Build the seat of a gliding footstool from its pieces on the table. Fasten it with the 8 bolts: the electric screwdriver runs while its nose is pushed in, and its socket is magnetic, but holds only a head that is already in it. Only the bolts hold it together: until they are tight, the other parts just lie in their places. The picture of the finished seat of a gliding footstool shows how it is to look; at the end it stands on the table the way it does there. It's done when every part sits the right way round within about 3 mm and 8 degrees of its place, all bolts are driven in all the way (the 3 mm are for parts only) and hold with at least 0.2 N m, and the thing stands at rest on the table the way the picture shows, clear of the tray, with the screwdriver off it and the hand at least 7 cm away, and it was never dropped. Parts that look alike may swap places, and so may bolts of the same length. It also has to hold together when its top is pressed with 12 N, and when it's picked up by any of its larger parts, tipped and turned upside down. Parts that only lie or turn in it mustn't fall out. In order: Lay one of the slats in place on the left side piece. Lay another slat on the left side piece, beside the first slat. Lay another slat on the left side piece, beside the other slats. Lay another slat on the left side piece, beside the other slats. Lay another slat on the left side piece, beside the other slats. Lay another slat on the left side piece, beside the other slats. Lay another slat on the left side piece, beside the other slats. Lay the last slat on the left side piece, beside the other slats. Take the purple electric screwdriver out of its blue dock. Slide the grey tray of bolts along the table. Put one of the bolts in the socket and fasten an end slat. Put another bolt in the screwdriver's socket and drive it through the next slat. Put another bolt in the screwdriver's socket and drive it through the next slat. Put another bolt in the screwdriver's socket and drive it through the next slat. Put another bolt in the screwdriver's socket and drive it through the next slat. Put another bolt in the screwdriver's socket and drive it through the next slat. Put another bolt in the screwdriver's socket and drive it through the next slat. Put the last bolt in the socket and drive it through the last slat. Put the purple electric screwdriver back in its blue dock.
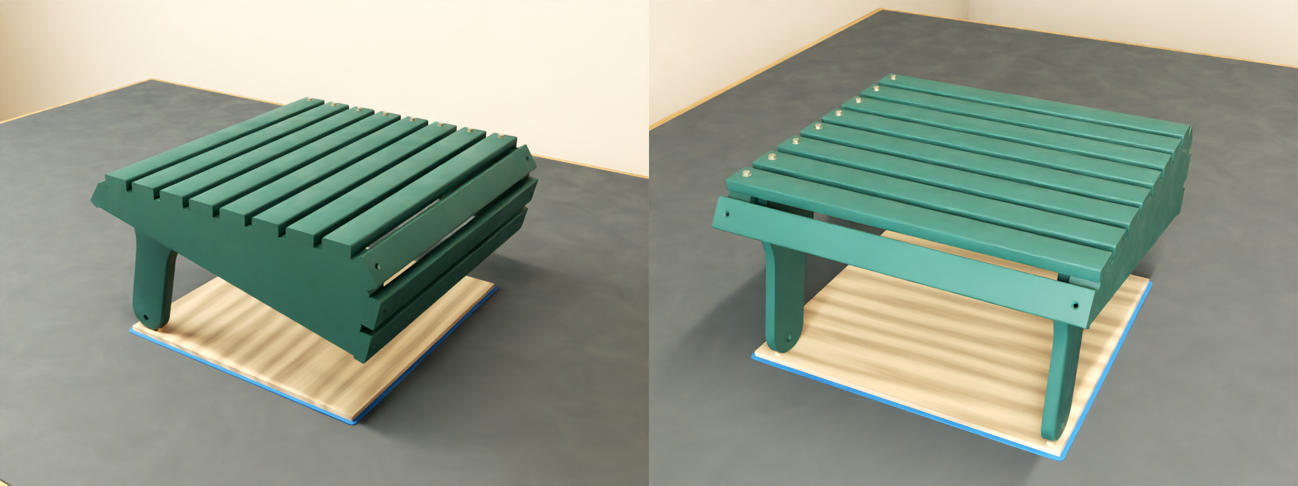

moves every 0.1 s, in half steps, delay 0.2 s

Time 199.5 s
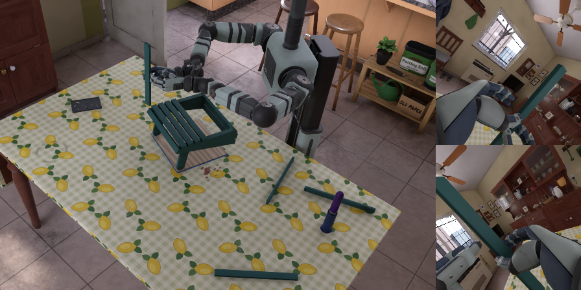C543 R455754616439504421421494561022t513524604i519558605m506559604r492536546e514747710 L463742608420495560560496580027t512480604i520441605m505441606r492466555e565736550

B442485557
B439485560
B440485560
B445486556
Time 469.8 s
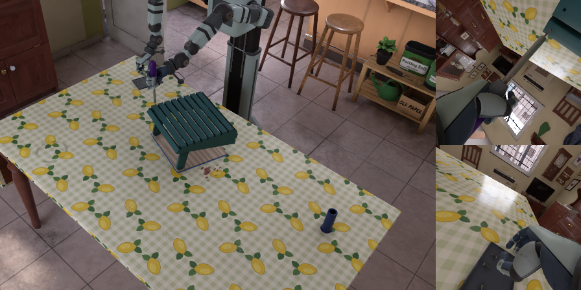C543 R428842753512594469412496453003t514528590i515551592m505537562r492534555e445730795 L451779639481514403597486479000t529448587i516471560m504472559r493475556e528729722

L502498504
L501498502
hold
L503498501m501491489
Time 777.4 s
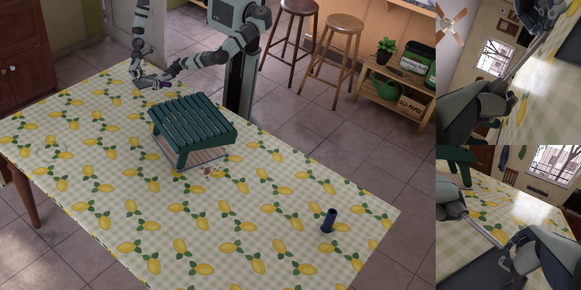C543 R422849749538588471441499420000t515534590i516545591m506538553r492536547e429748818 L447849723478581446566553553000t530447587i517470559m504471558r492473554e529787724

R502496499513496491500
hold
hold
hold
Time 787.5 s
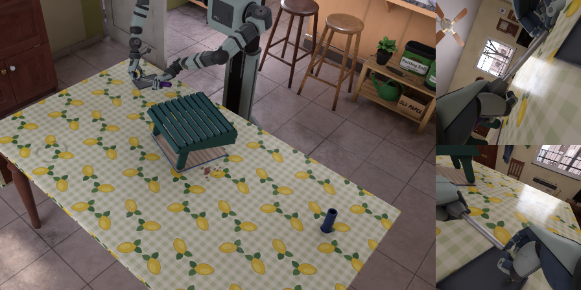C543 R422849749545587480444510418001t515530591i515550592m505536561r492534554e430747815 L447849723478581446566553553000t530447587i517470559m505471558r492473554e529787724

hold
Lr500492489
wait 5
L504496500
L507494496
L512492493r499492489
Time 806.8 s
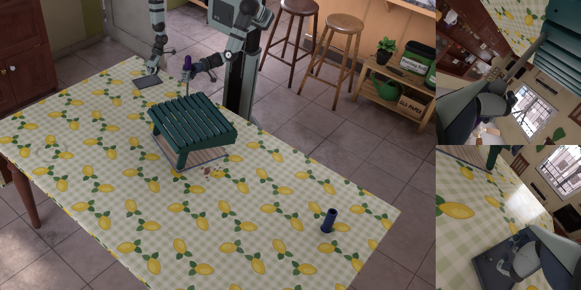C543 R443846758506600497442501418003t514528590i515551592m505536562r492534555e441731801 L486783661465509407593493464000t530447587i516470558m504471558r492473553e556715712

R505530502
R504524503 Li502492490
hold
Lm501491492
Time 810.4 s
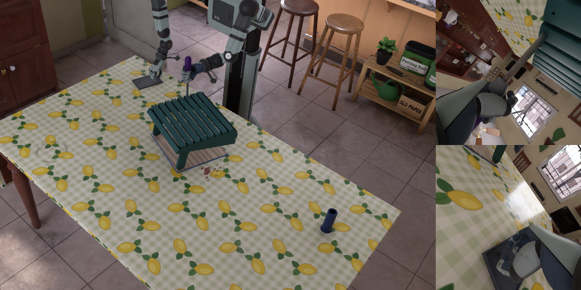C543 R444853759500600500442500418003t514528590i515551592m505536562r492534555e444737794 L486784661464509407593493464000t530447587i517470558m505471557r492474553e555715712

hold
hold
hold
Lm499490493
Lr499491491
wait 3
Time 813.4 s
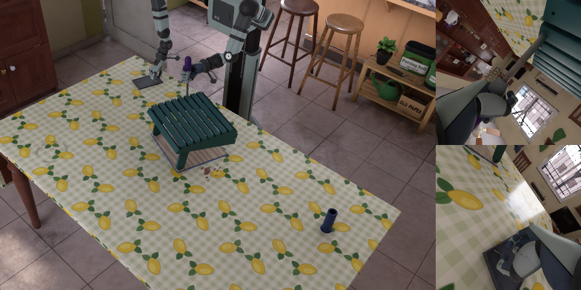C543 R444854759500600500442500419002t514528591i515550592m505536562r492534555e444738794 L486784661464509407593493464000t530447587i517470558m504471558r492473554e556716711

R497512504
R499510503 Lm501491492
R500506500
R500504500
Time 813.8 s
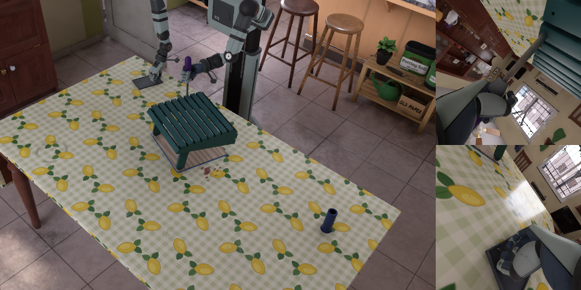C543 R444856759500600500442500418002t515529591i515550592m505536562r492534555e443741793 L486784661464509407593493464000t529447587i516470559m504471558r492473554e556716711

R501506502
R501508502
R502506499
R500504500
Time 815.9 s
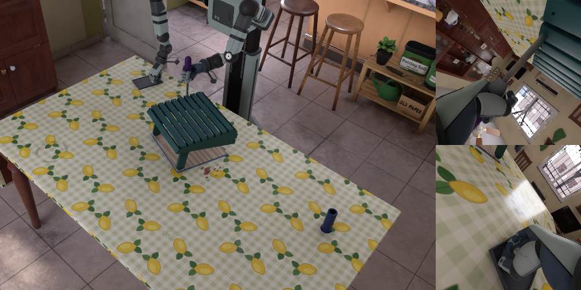C543 R444859759500600500442500419000t515533589i516545589m505536556r492534551e443743792 L486784661464509407593493464000t529447587i516470559m504471558r492473554e555716711

L502508504
Rr500501500 Li502492489
R501504502
hold
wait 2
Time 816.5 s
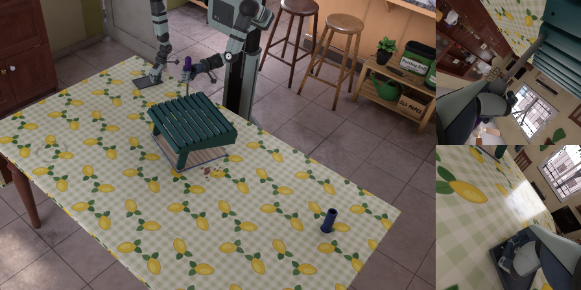C543 R444859759500600500442500419000t515533589i516545589m505537555r492536549e443743792 L486784661464509407593493464000t530447587i517470559m505471558r492473554e555716711

hold
Re514500483
hold
R501502502 Lr500491489
L502504504
R499498503 L500500504
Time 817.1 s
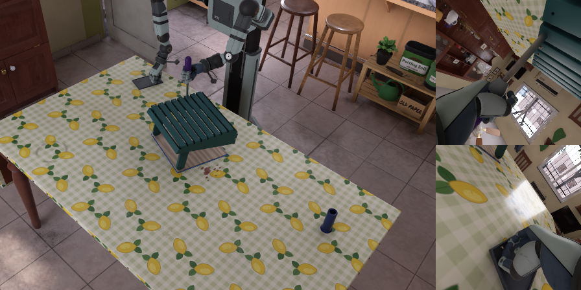C543 R444859759500600500442500418000t515533589i516545589m505537555r492536549e445743790 L486784661464509407593493464000t530447587i517470559m505471558r492473554e555716711

R499496503 L500496504
R498492501i500498500 L501492506m499491492
R501488502t500502500 L504488507
R501486502t500503499i500497499m500500499r500500499 L505482509i501492489
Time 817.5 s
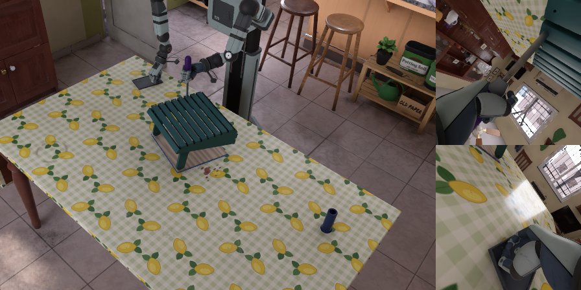C543 R444859759500600500442501418000t515533589i516545590m505537555r492536549e445742791 L486783661464509407593493463000t530447587i517470559m505471558r493473553e556715712

R504482503t501504499i501497498r500500498 L509476518
R504482503i501496498m500501498 L512482523
L509490516m500491492
R500496500r499501499
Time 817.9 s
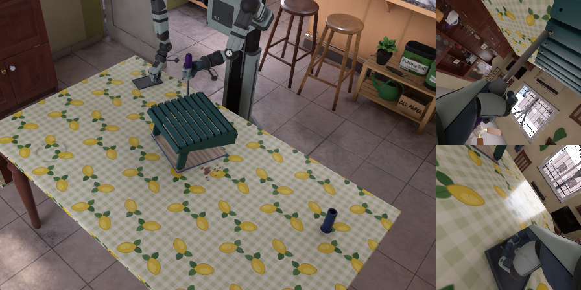C543 R444856759500600500442500419000t515534589i516545591m505537554r492536548e445740791 L487780663464509407593493463000t530447587i517470559m504471558r493473554e557712713

hold
hold
hold
Lr499491490
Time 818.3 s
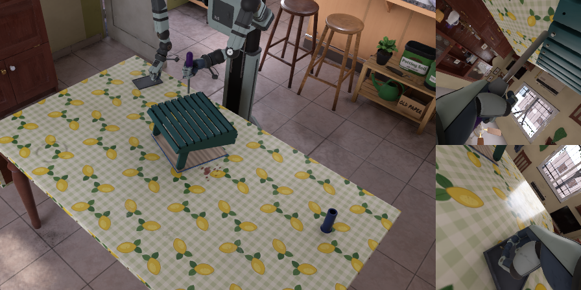C543 R444855759500600500442501419000t515534590i516545591m505538553r491536547e445739791 L488780663464509407593493464000t530447587i517470559m504471558r493473554e557711714

hold
hold
Li500492489
hold
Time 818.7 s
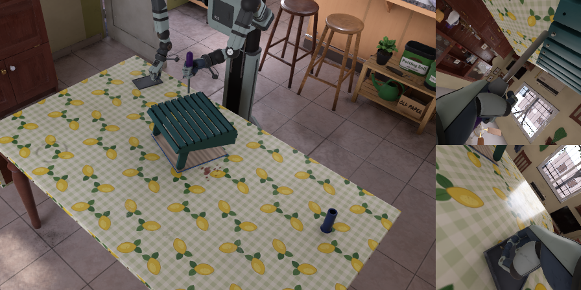C543 R444855759500600500442500419000t515534590i516545591m505538553r491536547e445739791 L488780664464509407593493464000t530447587i517470559m504471558r492473554e557711714

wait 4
Li501492490
hold
Lm501491492
hold
Li502492489
Lm500491492
hold
hold
R499496503500498500500t501507497i501492495r501499501 Lr499492489
R499492503500494500500t502512493i503488491m500499501
R499488503503488501500t502514491i502486489 Lm499491492
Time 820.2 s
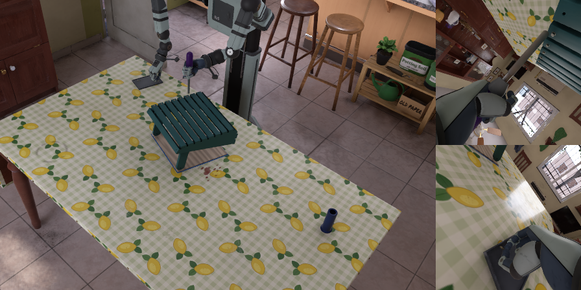C543 R444855759500600500442500418000t515534590i516545591m505538553r491536547e445739791 L488780663464509407593493464000t530447587i517470559m505471558r492473554e557711714

R499490503504480503500i502485489m501500500
R499494503505474502500t503514491m500501499r500501499
R498496501505472502500 Li501492490r499491490
R496496502506470499500
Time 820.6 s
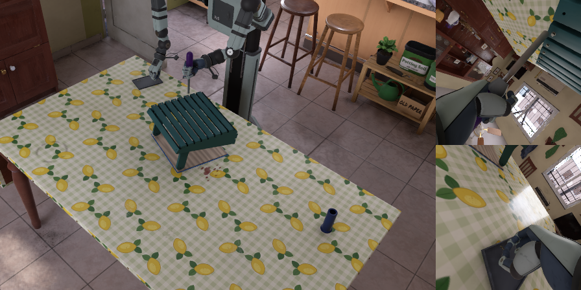C543 R443853759499600503451502413000t515534590i516545591m506538553r492536548e445736792 L488780664464509407593493464000t530447587i517470558m504471558r492473553e557711714

R496496502506470499500
R495496503504470500500
R496496505504470500500
R496496505504470500500
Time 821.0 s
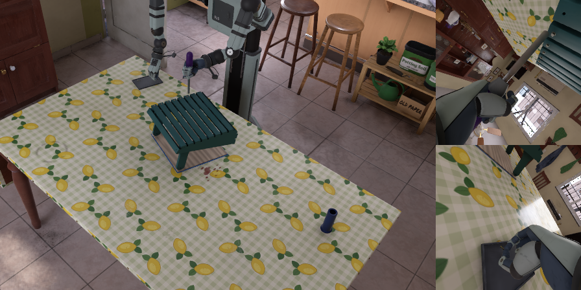C543 R443853759498600507471506404000t515534590i516544591m505538553r492537547e445735793 L488780664464509407593493464000t530447587i517470559m504471558r492473553e557711714

R495496503506470499500
R492496502506470499500
R492496502504470498500
R493498504504470498500 Lm500491493
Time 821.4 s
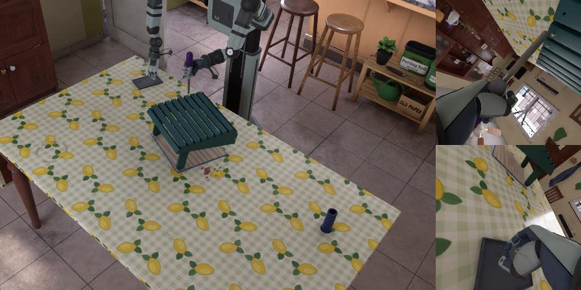C543 R441852760497599510493510401000t515534590i516544591m505538553r492537547e444734794 L488780664464509407593493464000t530447587i517470559m504471558r492473553e557711714

R492500507505470497500
R493498504505470497500 Li500492489
R492498502503470496500
R492498502503470496500
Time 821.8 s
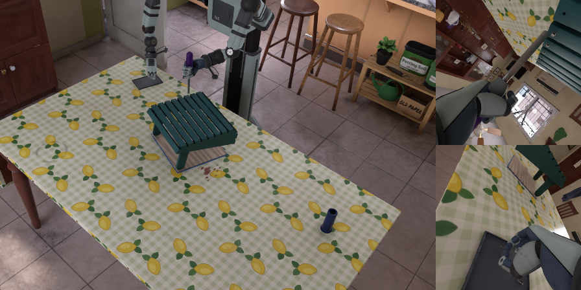C543 R439852760496599513515513402000t515534590i516544591m505538553r492537547e444735795 L488780664464509407593493464000t530447587i517470559m504471558r492473554e557711714

R489498506503470496500
R489498506503470496500
R491500505503470496500
R490500503503470496500 Li501492490
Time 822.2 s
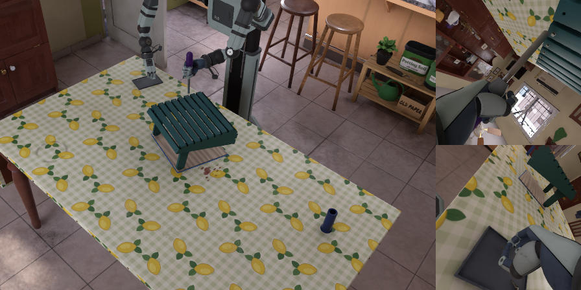C543 R437852761495599514536514408000t515534590i516544591m505538553r492537547e443736795 L488780664464509407593493464000t529447587i516470559m504471558r492473554e557711714

R490500503500470496500
R488498504500470496500
R488498504500470496500i504485488
R488500504500470496500t503514492 Li502492489
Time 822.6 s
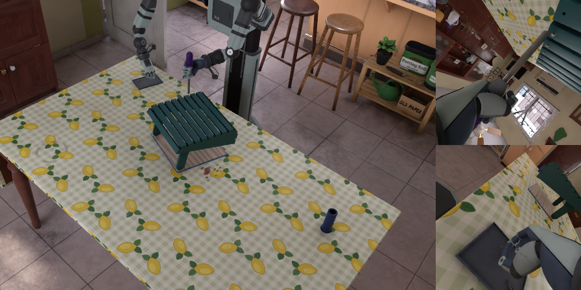C543 R435852761495599514556514418000t515534590i516544591m505538553r492537547e442740795 L488780663464509407593493464000t529447587i516470559m504471558r492473554e557711714

R490500503500470496500
R490500503500470496500
R490498503500470496500
R490500503498470496500 Lr500491490
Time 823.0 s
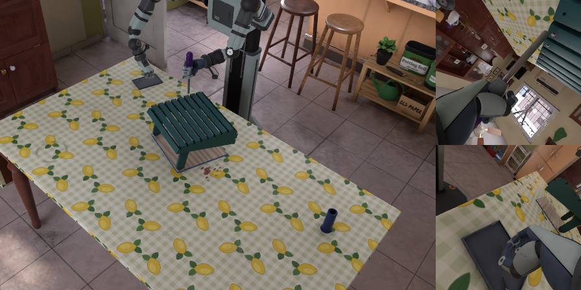C543 R432852761496599513573512433000t515534590i516544591m505538553r492537547e441744795 L488780664464509407593493464000t530447587i517470559m504471558r492473554e557711714

R490500503497470495500
R490500503497470495500
R492500502495472496500
R494500501495472496500
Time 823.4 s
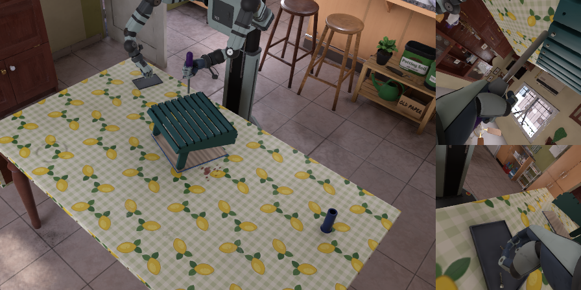C543 R430853761497599511586508450000t515534590i516544591m505538553r492537547e440750796 L488780664464509407593493464000t530447587i517470559m505471558r493473554e557711714

R495500503495470496500
R495502503495470496500
R494502501494470497500 Li501492489m501491492
R495502503494472497500t502514492 Lr499491490
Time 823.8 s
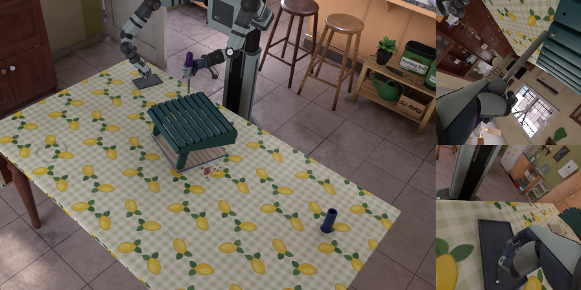C543 R428853761498600507595504470000t515534590i516544591m505538553r492537547e438757797 L488780664464509407593493464000t530447587i517470559m505471558r493473554e557711714

R497502504494472497500
R497504504495476498500 Lm500491492
R499506503495480498500
R501512502497486499500
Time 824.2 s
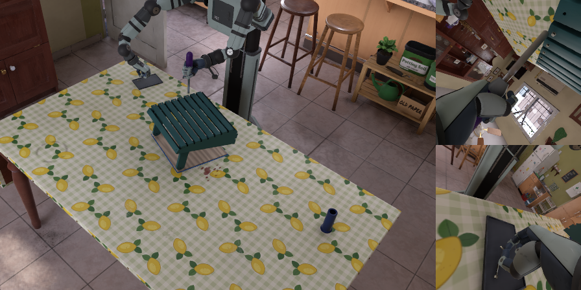C543 R426854761500600502599500490000t515534590i516544591m505538553r492537547e438765799 L488780664464509407593493464000t530447587i517470559m505471558r493473554e557711714

R504518503 Lm499491492
R504518503
hold
hold
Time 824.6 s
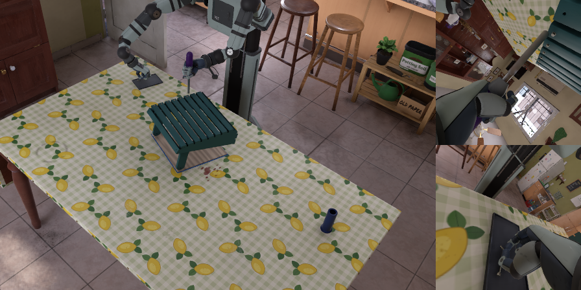C543 R426857761500600501600500498000t515534590i516544591m505538553r492537547e438771800 L488780664464509407593493464000t530447587i517470559m505471558r492473554e557711714

R503496501498500501500
Li500492490
R504498503
hold
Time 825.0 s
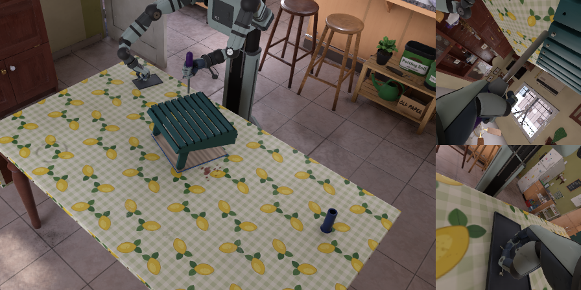C543 R426858761500600500600500498000t515534590i516544591m505538553r492537547e439773800 L488780664464509407593493464000t530447587i517470559m504471558r492473554e557711714

Rt501507497i502492495
Rt500499500i500499500
Ri500501500 Li501492489
Rt500499500
Rt500499500i500502500
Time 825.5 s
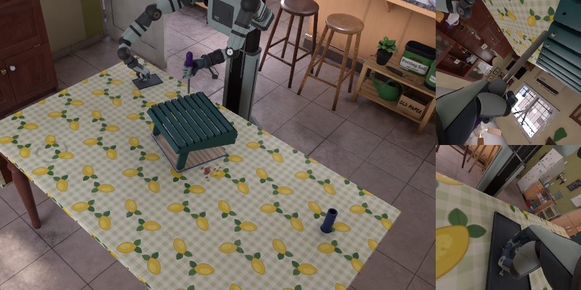C543 R426858761500600500600500498000t515534590i516544592m505538553r492537547e439773800 L488780664464509407593493464000t529447587i516470559m504471558r492473554e557711714

Rt500497500i500504500m500500502r500499502
Rt500496500i499505500m500499506r500499504
Rm500498506r500499504 Li502492489
Rm500499506r500499505 Lr499492490
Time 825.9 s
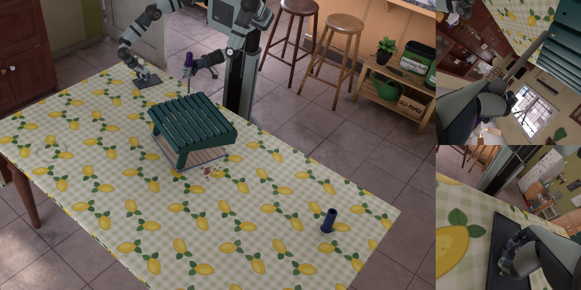C543 R426858761500600500600500498000t515532590i516547591m505538554r492536548e439773800 L488780664464509407593493464000t529447587i516470559m504471558r492473554e557711714

Rm500500504r500499504
Rm500500502r500499504
Rm500500502
hold
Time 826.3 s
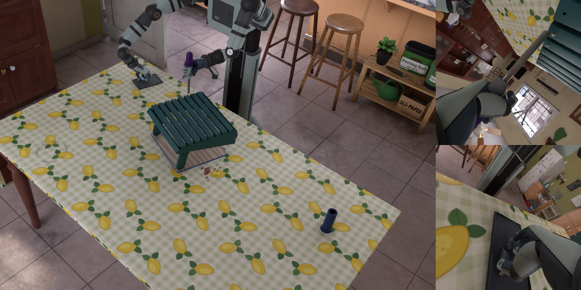C543 R426858761500600500600500498002t515529590i515551592m505537561r492534554e439773800 L488780664464509407593493464000t530447587i517470559m504471558r492473554e557711714

hold
hold
hold
hold
hold
Li501492490m501491493
hold
hold
hold
hold
Lm499491492
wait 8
Li500492489
hold
hold
Li501492489
hold
hold
hold
hold
hold
hold
hold
Li502492489
hold
hold
hold
R504494503
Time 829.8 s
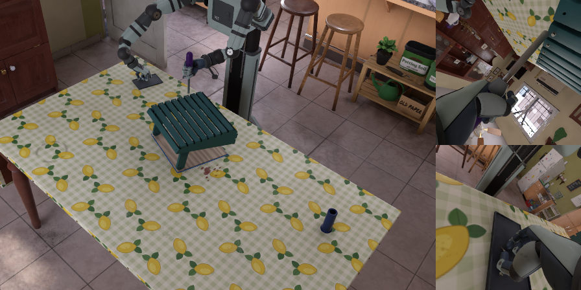C543 R426858761500600500600500498002t515529590i515551592m505536562r492534555e439773800 L488780664464509407593493464000t530447587i517470559m504471558r492473554e557711714

R504478503 Lm501491492
R503466501500502500500 Lr500491489
R504464500500510500500
R505472502500518500500 Li501492489
R505482504500528500500
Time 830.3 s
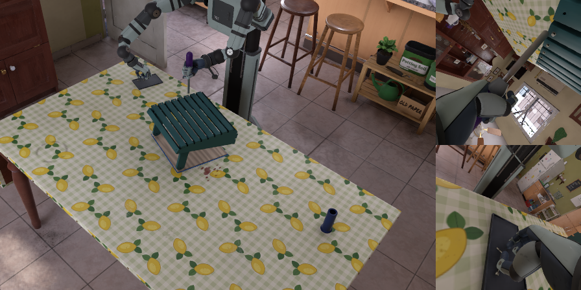C543 R426855761500600500600500497002t515529590i515551592m505536562r492534555e438769800 L487780664464509407593493464000t530447587i517470559m505471558r492473554e557711714

R503490505500534500500 Lm499491492
R503494505500538500500
R502494504500538500500
R502494504500538500500
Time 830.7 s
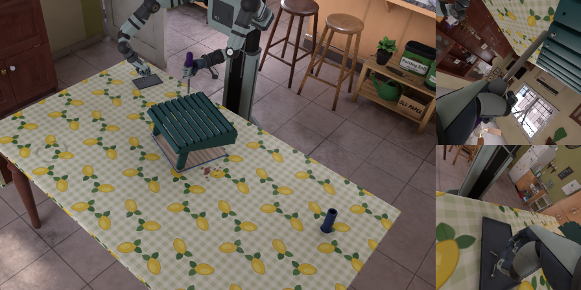C543 R426851761500600500598500479002t515529590i515551591m505536562r492534555e437761800 L488780664464509407593493464000t530447587i517470558m505471558r493473553e557711714

R502494504500538500500
R502494504500538500500 Lm500491493
R501494502500538500500 Lr499491490
R503494501498538501500
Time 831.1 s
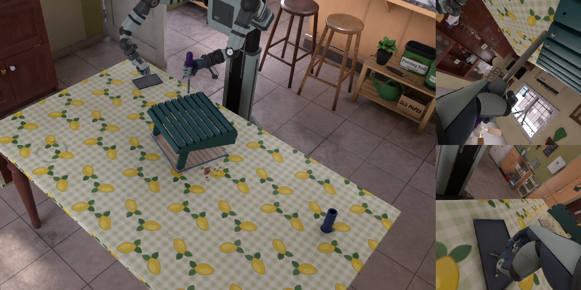C543 R426850761500600501588500453002t515529590i515551591m505536562r492534555e436754801 L488780664464509407593493464000t530447587i517470558m505471558r493473553e557711714

R504494503498538501500
R504494503500538500500
R502496504500538500500
R502496504500538500500
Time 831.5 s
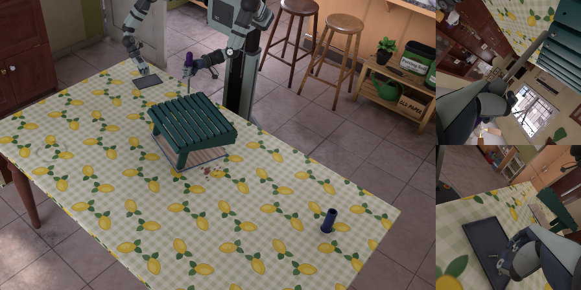C543 R426849761500600500572500430002t515529590i515551591m505536562r492534555e436747802 L488780664464509407593493464000t530447587i517470559m505471558r493473554e557711714

R502496504500538500500
R503494501500538500500
R501496502500538500500
R502496504500536500500
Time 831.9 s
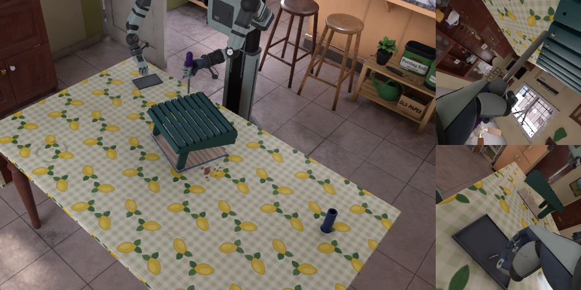C543 R426849762500600500550500413002t515529590i515551591m505536562r492534555e436742804 L488780664464509407593493464000t530447587i517470559m505471558r492473554e557711714

R502494504500536500500 Li500492489
R501494502498538501500
R501496502498538501500
R501496502500538500500e499488507
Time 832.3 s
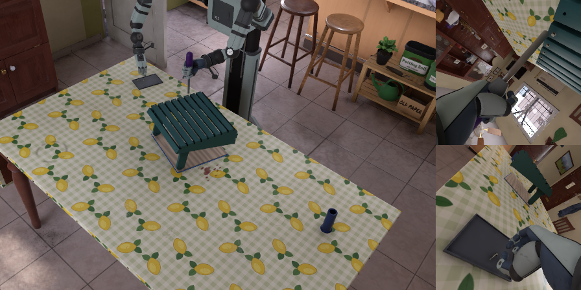C543 R426848762501600500525500403002t515529590i515551591m505536562r492534555e436738806 L488780664464509407593493464000t530447587i516470559m505471558r492473554e557711714

R501496502501538502500
R503496501501538502500 Lr499492490
R504498503500538500500 Li501492489
R504496503500538500500
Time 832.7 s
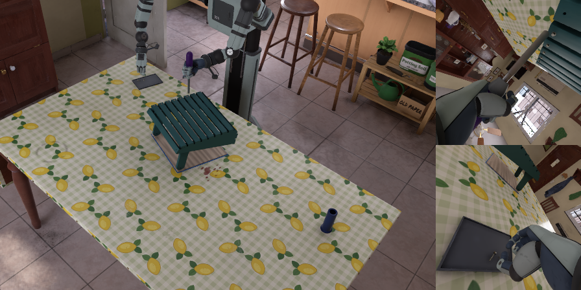C543 R426847762500600500497500400002t515529590i515551591m505536562r492534555e436735807 L487779664464509407593493464000t529447587i516470559m505471558r492473554e557711714

R502496504500538500500
R501496502500538500500 Lm500491492
R503498501500538500500
R504498503500538500500 Li502492490
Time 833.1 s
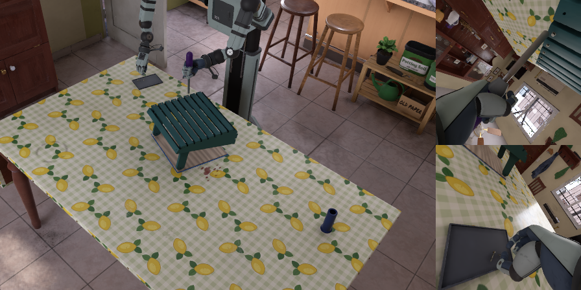C543 R426847762500600500470500405002t515529590i515551591m505536562r492534555e437733806 L488780664464509407593493464000t529447587i516470559m505471558r492473554e557711714

R501498502501536502500
R501498502501538502500
R502498504500538500500
R502498504500538500500
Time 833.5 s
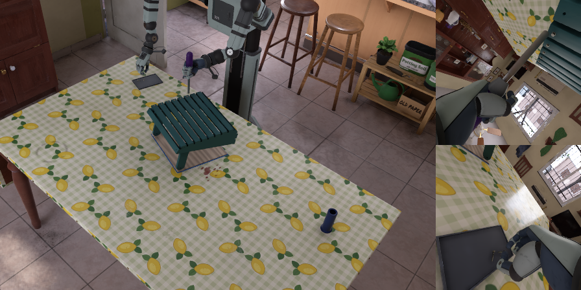C543 R426847762500600500445500416002t515529590i515551591m505536562r492534555e439731803 L488780664464509407593493464000t530447587i517470559m505471558r492473554e557711714

R502498504500538500500
R503498501500538500500
R501498502500538500500
R501498502500538500500
